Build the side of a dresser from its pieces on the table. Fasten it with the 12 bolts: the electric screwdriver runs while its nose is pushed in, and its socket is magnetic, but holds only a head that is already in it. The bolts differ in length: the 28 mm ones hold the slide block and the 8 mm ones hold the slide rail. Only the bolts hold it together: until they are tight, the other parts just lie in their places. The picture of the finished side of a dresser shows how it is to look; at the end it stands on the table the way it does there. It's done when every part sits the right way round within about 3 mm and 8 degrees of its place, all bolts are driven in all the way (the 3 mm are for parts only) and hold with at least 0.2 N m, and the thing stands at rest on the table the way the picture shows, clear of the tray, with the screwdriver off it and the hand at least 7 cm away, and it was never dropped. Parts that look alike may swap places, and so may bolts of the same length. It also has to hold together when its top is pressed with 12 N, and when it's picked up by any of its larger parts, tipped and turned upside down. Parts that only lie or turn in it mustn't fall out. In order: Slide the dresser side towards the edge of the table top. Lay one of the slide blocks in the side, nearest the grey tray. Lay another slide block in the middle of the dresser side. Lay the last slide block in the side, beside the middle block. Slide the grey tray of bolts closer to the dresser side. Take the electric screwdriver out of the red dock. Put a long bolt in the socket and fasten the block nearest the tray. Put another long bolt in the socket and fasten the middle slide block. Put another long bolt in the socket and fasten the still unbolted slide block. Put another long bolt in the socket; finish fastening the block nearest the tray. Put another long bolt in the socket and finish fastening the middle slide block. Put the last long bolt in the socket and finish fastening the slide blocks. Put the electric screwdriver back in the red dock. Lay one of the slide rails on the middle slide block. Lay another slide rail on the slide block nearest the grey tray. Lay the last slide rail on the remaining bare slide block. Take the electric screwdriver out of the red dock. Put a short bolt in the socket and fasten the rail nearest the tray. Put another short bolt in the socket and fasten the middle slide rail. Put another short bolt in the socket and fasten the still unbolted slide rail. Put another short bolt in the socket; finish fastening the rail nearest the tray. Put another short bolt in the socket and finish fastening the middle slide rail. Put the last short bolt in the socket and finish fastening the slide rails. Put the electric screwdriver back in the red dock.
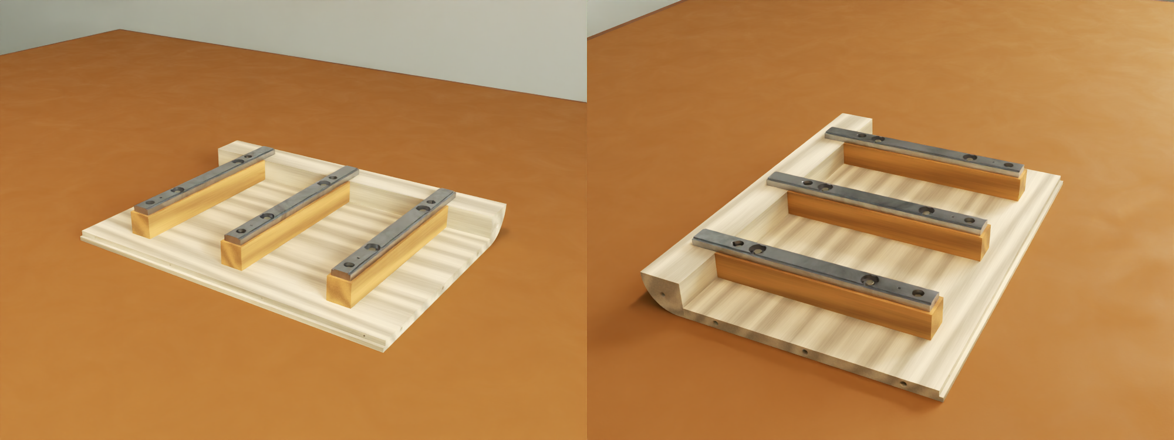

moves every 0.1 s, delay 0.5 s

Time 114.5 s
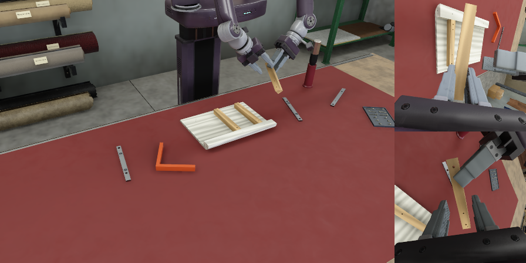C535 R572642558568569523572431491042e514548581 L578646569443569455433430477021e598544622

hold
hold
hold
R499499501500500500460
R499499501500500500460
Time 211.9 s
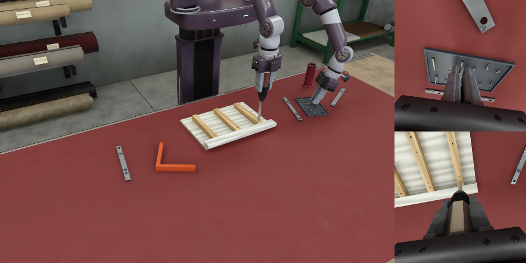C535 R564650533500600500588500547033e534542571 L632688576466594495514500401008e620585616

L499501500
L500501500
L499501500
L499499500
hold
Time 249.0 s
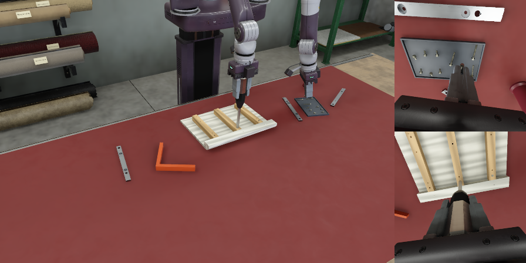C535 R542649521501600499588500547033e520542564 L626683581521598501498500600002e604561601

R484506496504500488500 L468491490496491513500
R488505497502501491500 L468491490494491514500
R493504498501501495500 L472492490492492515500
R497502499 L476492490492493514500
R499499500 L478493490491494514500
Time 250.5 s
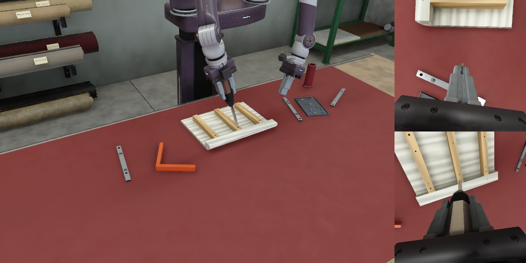C535 R530643516532594509583468545033e502538561 L590673567464588469460515590002e603556604

R530495546503499490500 L499498501
R529496544503500490500
R527498540503500490500
R522498531502500492500
R515498521502500495500
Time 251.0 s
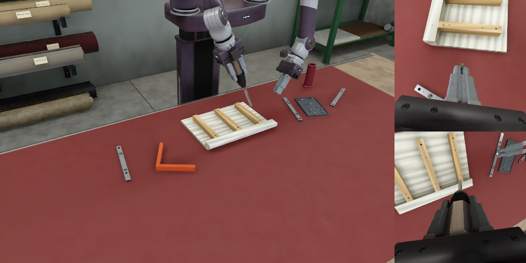C535 R544635535544589511578456544033e507528571 L585671565453578459453517587002e605559605

R508498511
R502498505
R500498502500500499500
hold
hold
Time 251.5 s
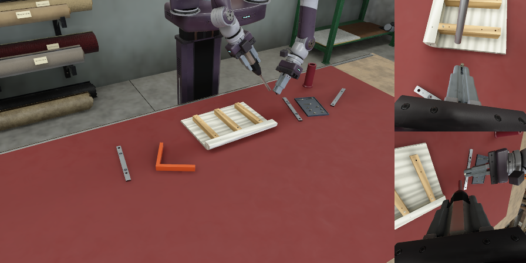C535 R558634554558581514570443542033e511527577 L585670565453578458453518586002e605558605

hold
hold
hold
hold
hold
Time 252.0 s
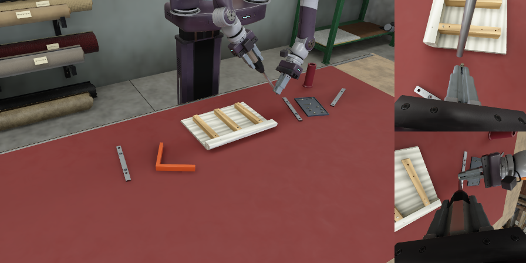C535 R560634556559580514569441542033e512527578 L585670565453578458453518586002e605558605

hold
R499499502
R499503505
R500506507
R502506506
R502504504 L500498501
R501501502
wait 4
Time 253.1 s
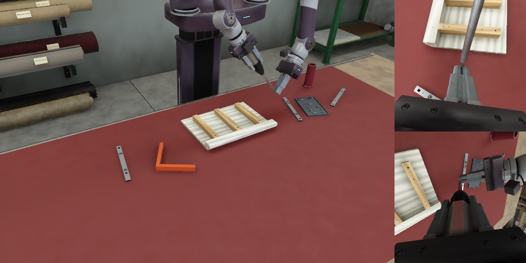C535 R561637558559580514569441542033e513529577 L585670565453578458453518586002e605558605

R500497501
hold
R500498502
R501500502
hold
R500500501
R500499501504506501500
R500499501509512502500
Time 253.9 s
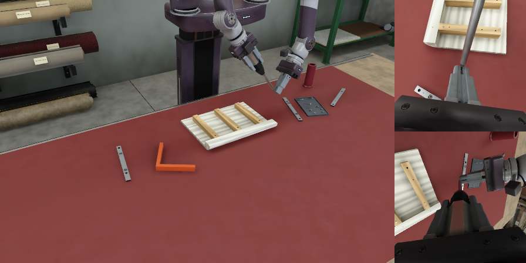C535 R561637558559580514569441542033e513529577 L585670565453578458453518586002e605558605

R500499501511514503500
R500499501511515503500
R500500502511515502500
R500499502511515503500
R500499501511515503500
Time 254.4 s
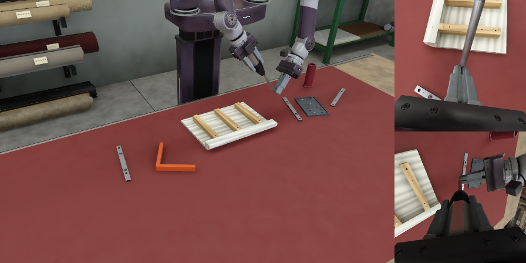C535 R561638558559580514572440535033e514529577 L585670565453578459453518586002e605558605

R500500501511514502500
R500499502507509501500
R500499502
hold
hold
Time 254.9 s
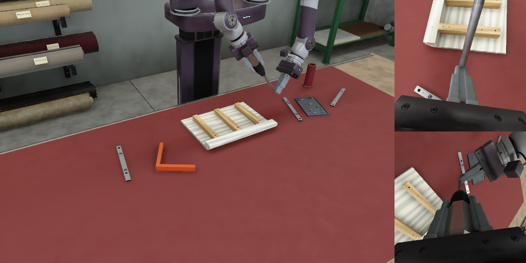C535 R562638558558580514581441500033e514529576 L585670565453578459453517586000e605558605

R500499501500500500500 L499499500
R500498501
R499497501
hold
hold
R499498501
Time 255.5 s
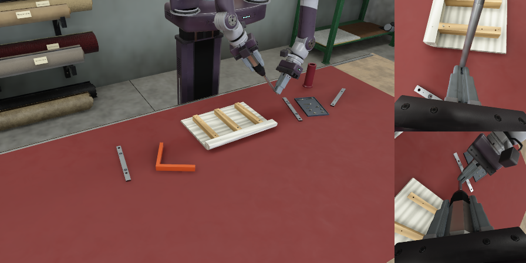C535 R562638558558580514581443486033e515529576 L585670565453578459453518586002e605558605

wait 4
L499500501500500500510
hold
hold
L500499501
R498496501 L502497503500501499497
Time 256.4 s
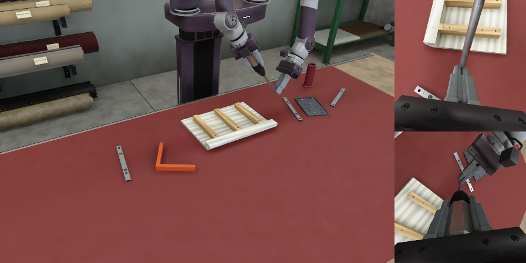C535 R561638558558580514581443486033e514529576 L585670564453578458453518586002e605558605

R494491500 L507489508499503498506
R489486496499499500500 L512485511496509495500
R484484491498498502500 L513491509492520488500
R480486485496496505500 L513500506488530483500
R476494477493493508500 L512504505487534481500
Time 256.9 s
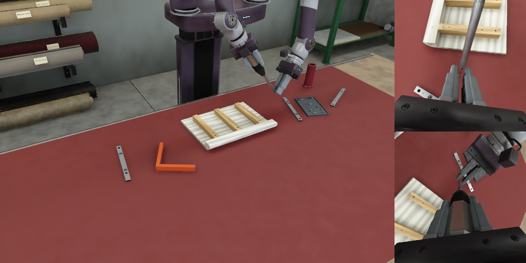C535 R561638558558580514581443486033e514528576 L586670565453578459453518587010e605558605

R475500473491490510500 L512505505488534481500
R475501471490489511500 L512506504488534482500
R476501472490489512500 L513506505488535483500
R476501473491489512500 L513505506489536484500
R476501473492489512500 L513504506490536484500
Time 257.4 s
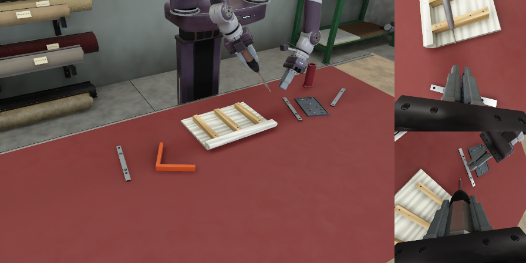C535 R552632551551585513586449495033e509523577 L593667569455582464497539592008e608554609

R475501472492488512500 L513505505490536485500
R475501471493488512500 L513506504490536486500
R476501472494489512500 L512506504491537486500
R477500475494489511500 L512505505491538487500
R480499479495490510500 L512505506491538488500
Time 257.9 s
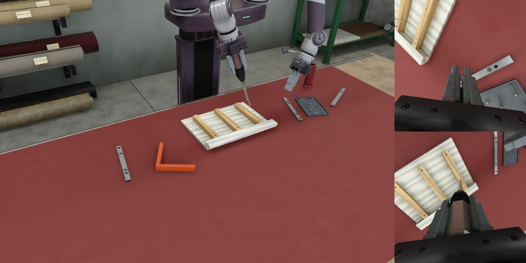C535 R539633536529595508593470520032e507524573 L600671571461588473565547559008e609556610

R485498483496492508500 L512505506492538489500
R490498488497494506500 L512505505493538489500
R493499493498496504500 L512505505493538490500
R496499497 L512505505493538491500
L512505505494539492500
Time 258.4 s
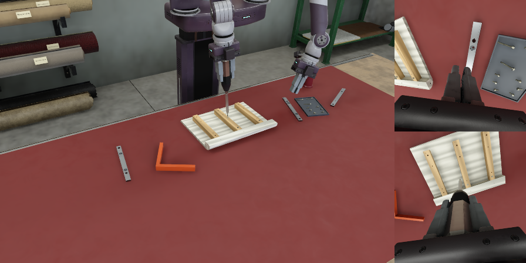C535 R526634522507600502590493542033e507528568 L607674573467593482594532491008e610559610

L512504505494540493500
L512504504495539493500
L511504504495536494500e503505495
Re501501499 L509504505496532495500
L507503504497525497500
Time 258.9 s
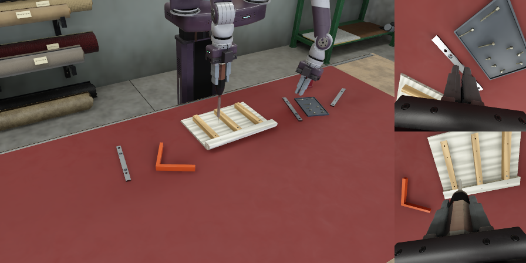C535 R523635518501600499588499548033e507529567 L614678575473596491566512426008e611562610

L504502504499516498500
L503498502499507499500
hold
hold
hold
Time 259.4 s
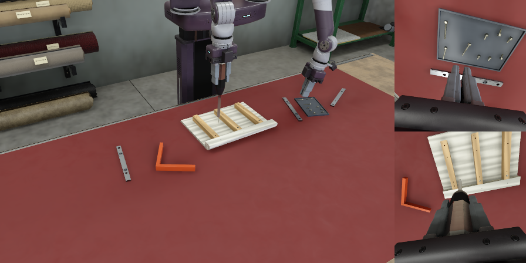C535 R523635518501600500588499548033e507529567 L619681577478598499509501400008e612565609

hold
hold
hold
hold
R498499496
R496502485500500501500
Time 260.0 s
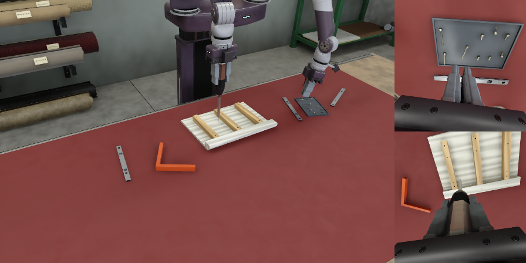C535 R523635518501600499588499548033e507529567 L620680577479598499503500400008e612565609

R494505478
R494507479
R496508485
R498508494
R499506499
R500502502
